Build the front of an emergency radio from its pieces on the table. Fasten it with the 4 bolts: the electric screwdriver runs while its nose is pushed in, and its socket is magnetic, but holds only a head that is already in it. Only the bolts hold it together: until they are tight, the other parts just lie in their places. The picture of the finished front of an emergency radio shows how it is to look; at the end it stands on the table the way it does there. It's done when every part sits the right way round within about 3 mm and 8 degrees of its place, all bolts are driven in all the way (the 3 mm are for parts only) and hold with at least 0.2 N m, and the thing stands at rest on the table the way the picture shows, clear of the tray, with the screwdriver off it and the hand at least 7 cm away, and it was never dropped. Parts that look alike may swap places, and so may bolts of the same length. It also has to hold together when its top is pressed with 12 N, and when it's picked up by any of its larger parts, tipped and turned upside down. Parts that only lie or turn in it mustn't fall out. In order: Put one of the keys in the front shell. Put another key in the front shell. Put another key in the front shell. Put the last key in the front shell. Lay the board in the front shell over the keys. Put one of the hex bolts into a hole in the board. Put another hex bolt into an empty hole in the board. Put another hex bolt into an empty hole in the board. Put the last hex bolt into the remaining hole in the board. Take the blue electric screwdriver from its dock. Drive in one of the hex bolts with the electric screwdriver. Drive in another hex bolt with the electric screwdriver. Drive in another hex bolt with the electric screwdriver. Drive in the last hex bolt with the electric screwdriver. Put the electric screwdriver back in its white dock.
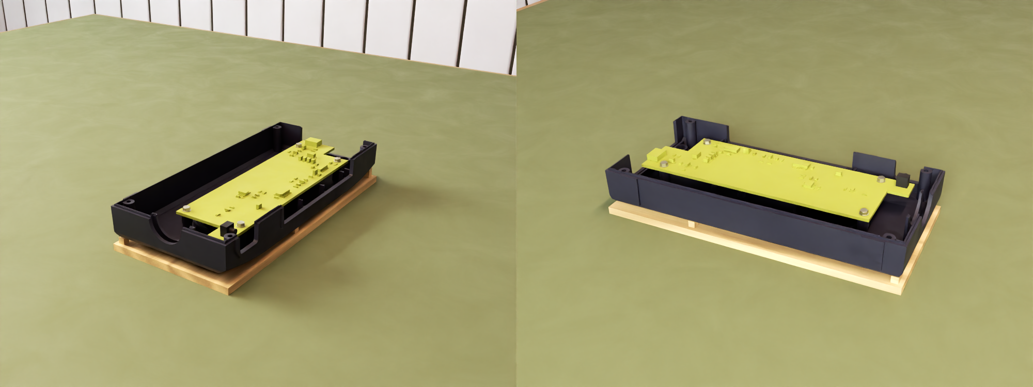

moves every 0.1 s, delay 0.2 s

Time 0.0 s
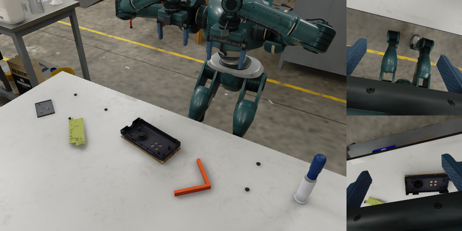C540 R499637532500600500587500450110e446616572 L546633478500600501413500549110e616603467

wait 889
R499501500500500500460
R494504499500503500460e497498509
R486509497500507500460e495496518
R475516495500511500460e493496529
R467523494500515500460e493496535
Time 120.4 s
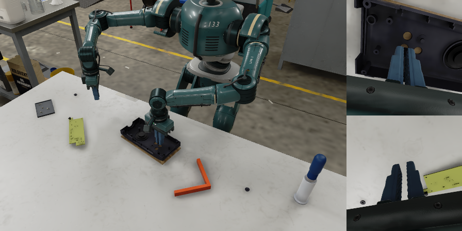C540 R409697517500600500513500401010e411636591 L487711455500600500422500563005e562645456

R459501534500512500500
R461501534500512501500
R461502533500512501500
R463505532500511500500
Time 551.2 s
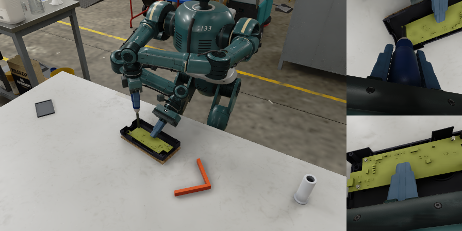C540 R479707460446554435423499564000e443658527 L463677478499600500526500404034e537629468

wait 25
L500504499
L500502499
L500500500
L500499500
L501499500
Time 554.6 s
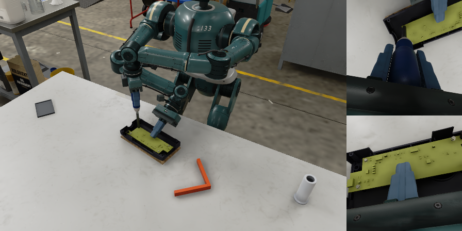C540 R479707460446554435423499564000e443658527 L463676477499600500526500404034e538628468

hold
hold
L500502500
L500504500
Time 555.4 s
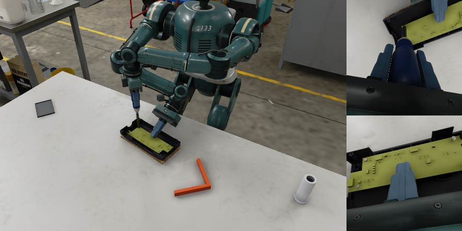C540 R479707460446554435423499564000e443658527 L463677477499600500526500404034e537628468

hold
L500505500
hold
L500505500
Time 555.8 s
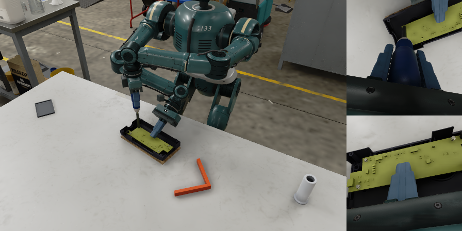C540 R479707460446554435423499564000e443658527 L463677477499600500527500404034e537628468

hold
hold
L500505499
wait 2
L500505500
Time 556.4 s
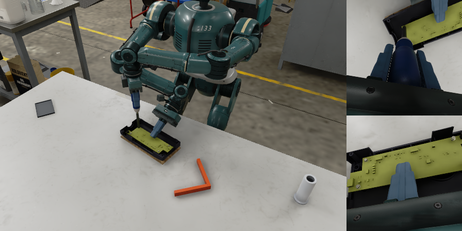C540 R479707460446554435423499564000e443658527 L463677477499600500526500404034e537628468

hold
hold
hold
hold
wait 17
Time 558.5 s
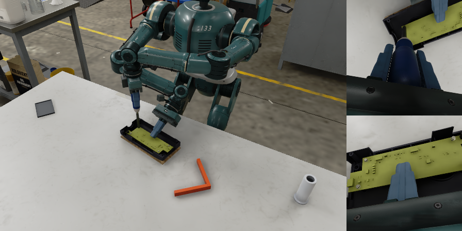C540 R479707460446554435423499564000e443658527 L463677477499600500526500404034e537628468

hold
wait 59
L500504500
L500499500
L500493500
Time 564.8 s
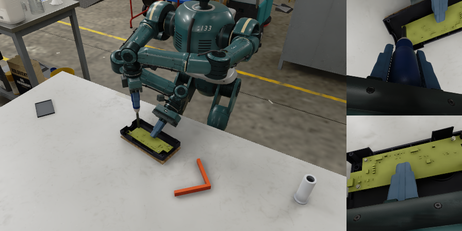C540 R479707460446554435423499564000e443658527 L463677477499600500526500404034e537628468

L500488500
L499482500
L498481498
L496485493
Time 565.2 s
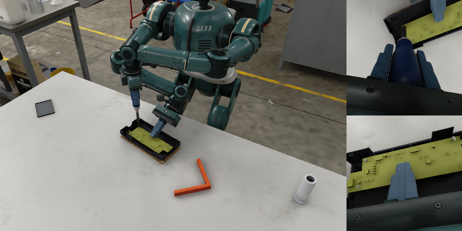C540 R479707460446554435423499564000e443658527 L463673477499600500526500404034e537626469

L490490484
L485496478
L485505479
L489512484
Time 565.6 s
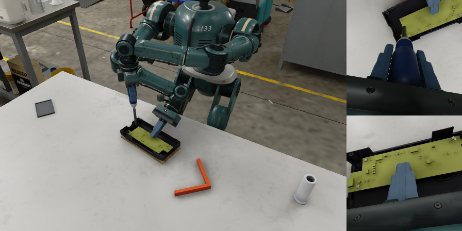C540 R479707460446554435423499564000e443658527 L459668472500600501526501404034e533624472

L494514491
L498512496
L500507500
L500503500
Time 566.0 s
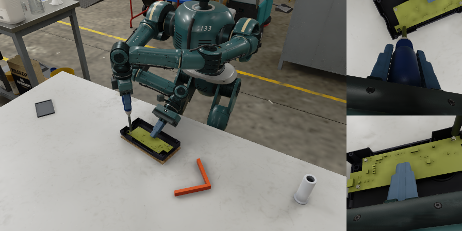C540 R479707460446554435423499564000e443658527 L456674467500600500526500404034e530627474

hold
hold
hold
hold
L500499500
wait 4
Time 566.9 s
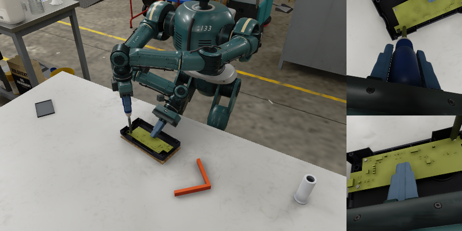C540 R479707460446554435423499564000e443658527 L456674467499600500526500404034e530627473

hold
hold
hold
hold
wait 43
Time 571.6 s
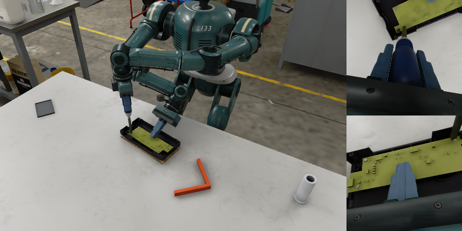C540 R479707460446554435423499564000e443658527 L456674467499600500526500404034e530627473

hold
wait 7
L500499499
L499499498501500501500
hold
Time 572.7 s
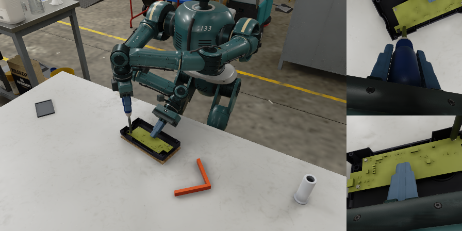C540 R479707460446554435423499564000e443658527 L456674467499600500526500404034e530627473

hold
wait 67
L500500500
L500503500
L500505500
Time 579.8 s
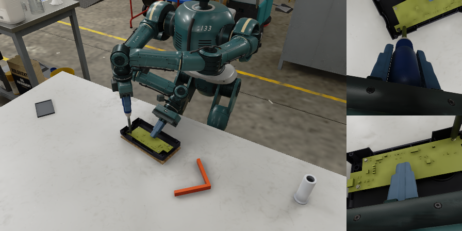C540 R479707460446554435423499564000e443658527 L456674467499600501526501404034e531627473

L500505499
L500506499
hold
L500505500
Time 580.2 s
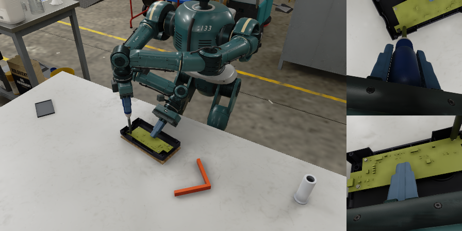C540 R479707460446554435423499564000e443658527 L456675467499600501526501404034e531628473

hold
L499505500
hold
L500505500
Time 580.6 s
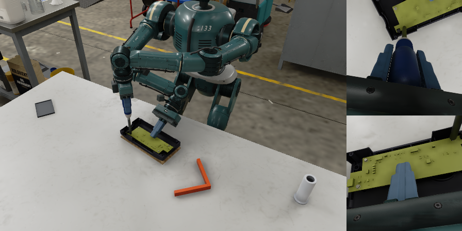C540 R479707460446554435423499564000e443658527 L456676467498600501526501404034e531628473

hold
L500505499
L500505499
hold
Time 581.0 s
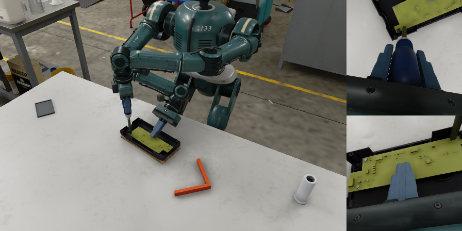C540 R479707460446554435423499564000e443658527 L456676467498600501526501404034e531628473

L500505500
L500506500
hold
hold
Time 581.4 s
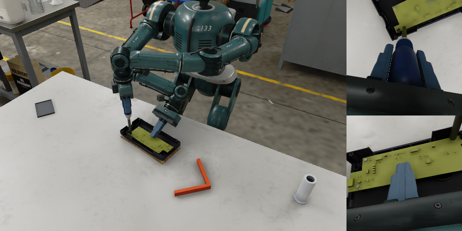C540 R479707460446554435423499564000e443658527 L456676467498600501526501404034e531628473

hold
hold
hold
hold
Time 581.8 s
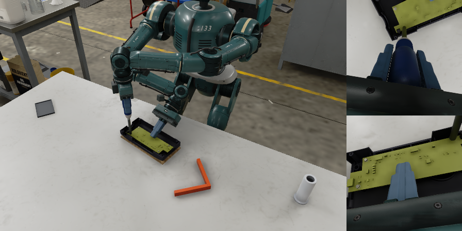C540 R479707460446554435423499564000e443658527 L456677467498600501526501404034e531628473

hold
hold
Le501498499
hold
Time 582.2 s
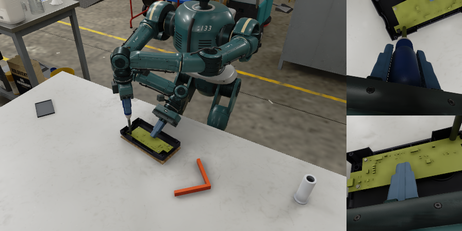C540 R479707460446554435423499564000e443658527 L456677467498600501526501404034e531628473

L500505500
L500506500
L500506500
hold
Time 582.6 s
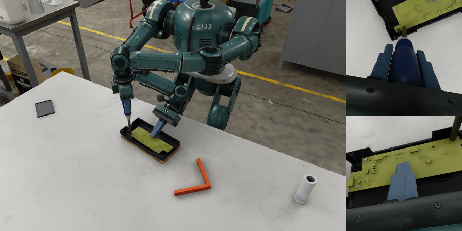C540 R479707460446554435423499563000e443657527 L456677467498600501526501404034e531627473

hold
hold
L500506499
hold
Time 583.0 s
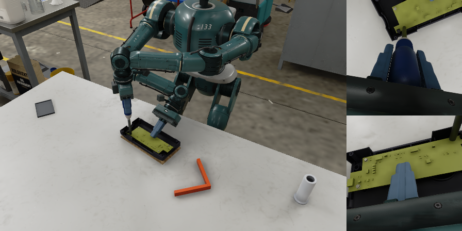C540 R479707460446554435423499563000e443657527 L456677467498600500526501404034e531627473

hold
hold
hold
hold
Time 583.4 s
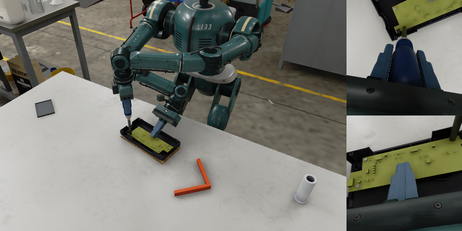C540 R479707460446554435423499563000e443657527 L456677467498600501526501404034e531628473

L500506500
hold
hold
hold
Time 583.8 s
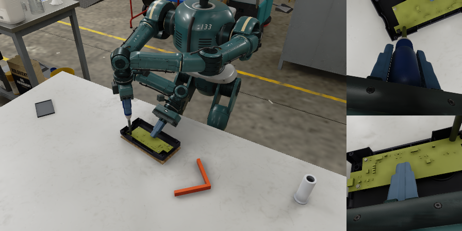C540 R479707460446554435423499563000e443657527 L456677467498600501526501404034e531628473

hold
hold
hold
hold
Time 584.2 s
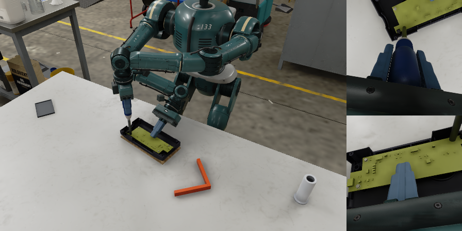C540 R479707460446554435423499563000e443657527 L456677467498600501526501404034e531628473

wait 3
L500502499
L500495499
L500489499
L501484500
L502479500
L504479498500499500500
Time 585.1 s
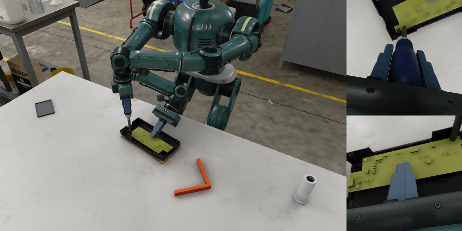C540 R479707460446554435423499563000e443657527 L456674467499600501526501404034e531626473

L510481495500497500500
L518482491500496500500
R499499501 L525485487500494500500
R499493501e498487496 L531487485500492500500
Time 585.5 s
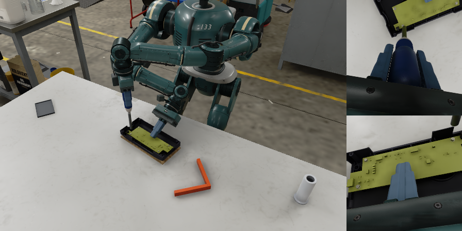C540 R479707460446554435423499563000e443657527 L459666466498600501529501404034e535621471

R498485500501500499500e497476494 L536488484500491499500
R498479502501500499500e496471495 L540489483501491499500
R492480506503500498540e491468500 L543490481501490500500
R485484512506500495500e482467507 L546492478500489500500
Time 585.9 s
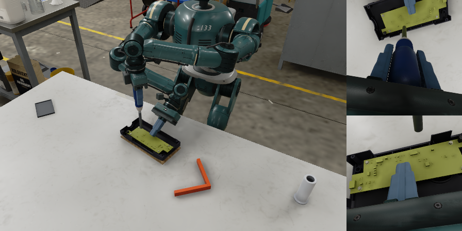C540 R478703460447555436423499563000e442649525 L473661459499600500540501408034e549620463

R477488518509501493500 L548493477500488499500e545496488
R472492524511501491500 L548494479500488499500
R468494526512500490500 L548493479500488500500
R466498528514500489500 L548494479500488499500
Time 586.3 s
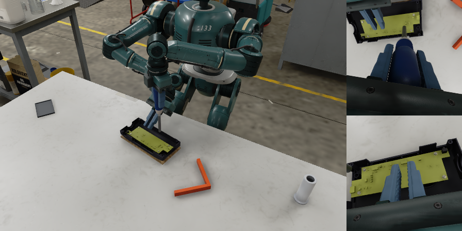C540 R471697466451565442423499564021e431638532 L493657449499600500555501416034e568619458

R463498531515500488500 L547492478500488499500e541492502
R461499535516500487500e463498551 L547491478500488500500
R459498536516500486500 L549491477500488500500
R458499535517500486500 L550492477500488500500
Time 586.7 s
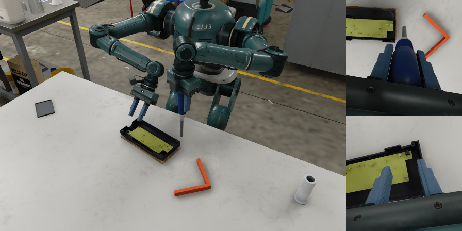C540 R456696479464583457422499563040e415635551 L513655440499600500569501427034e586617458

R458500535517500486500 L551494477500488499500
R460499535517500487500 L549492478500489499500
R461498534516500488500 L549492478500488500500
R466497531514500489500 L549493478500488500500
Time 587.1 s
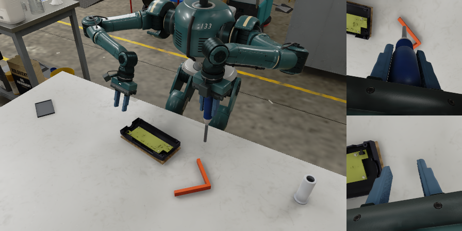C540 R439695495483596478422501563040e406634572 L534652430499600500580501441034e602618460

R474497525511500491500 L549494477500488499500
R481498518509500494500 L550493476500488499500
R489498510505500496500 L549493477499488500500
R496499504 L549492477499488500500
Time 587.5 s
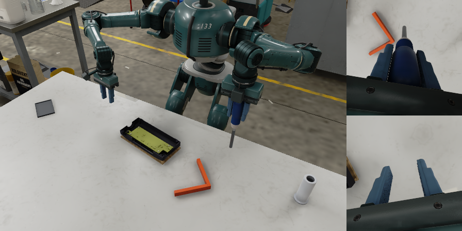C540 R426694507499600496422501563040e404634581 L555649420499600500590501456034e612619464

R499500501 L549491477500488500500
L549492477500488499500
L549494477499489499500
L549494477499489499500
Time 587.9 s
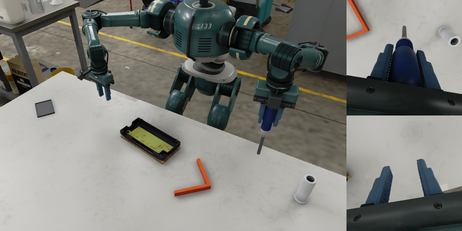C540 R424694509501600499422501563040e404634582 L576646410499600500596501473034e617620466

L548496478500489500500
L545498479500489500500
L540504482499490499500
L535510484499491499500
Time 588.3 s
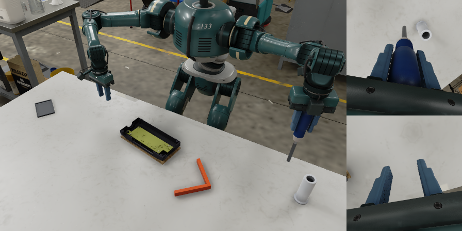C540 R424694509501600499422501563040e404634582 L597645401499600500599501489034e616618466

L526515488499494499500
L512516493499497500500
L502512498
L499505500500500500500
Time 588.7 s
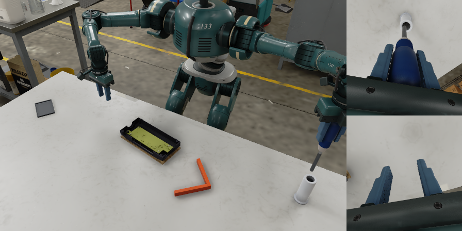C540 R424694509501600499422501563040e404634582 L611649395500600499600500500034e615619466

L499500500
hold
hold
hold
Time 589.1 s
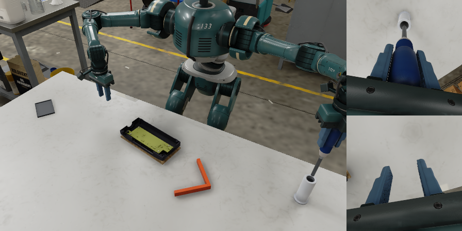C540 R424694509501600499422501563040e404634582 L611652394500600499600500500034e616620466

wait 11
L500503500
L500511500
L500521500
L500529500
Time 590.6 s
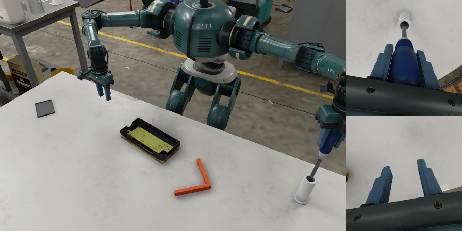C540 R424694509501600499422501563040e404634582 L610654394500600499600500500034e617621466

L501534501
L500535501
L500534501
L500532500
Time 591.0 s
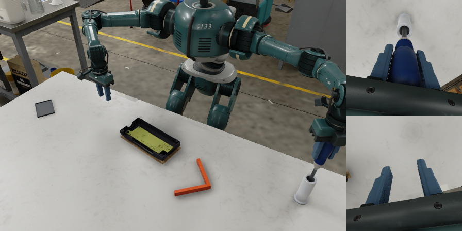C540 R424694509501600499422501563040e404634582 L611668394500600499600500500034e621627468

L500525500
L500517500
L500511501
L500509500
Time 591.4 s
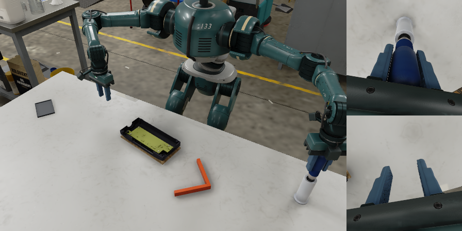C540 R424694509501600499422501563040e404634582 L610680394500600499600500500034e623631468

L500506500
hold
hold
hold
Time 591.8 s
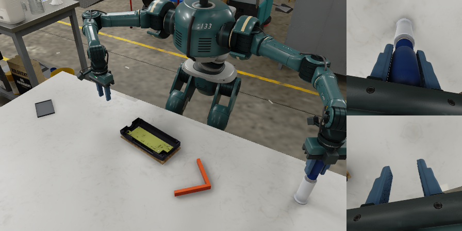C540 R424694509501600499422501563040e404634582 L610682395500600499600500500034e623632468

hold
Le500507500
hold
L500500500500500500516
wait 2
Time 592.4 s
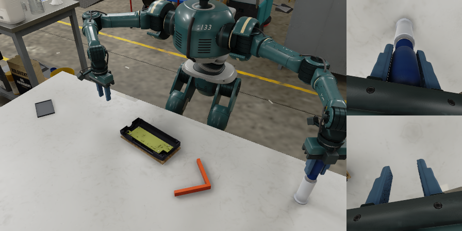C540 R424694509501600499422501563040e404635582 L610682395500600499600500500034e623634468

hold
hold
hold
hold
